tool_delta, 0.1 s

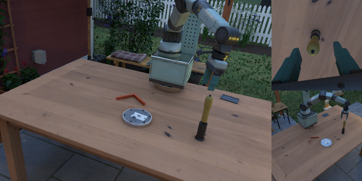R 360 407 951, -14 99 -1, -9 0 100, 62. Camera 696, 4 44 90, 100 -8 0

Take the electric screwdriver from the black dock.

R477486518501500496500
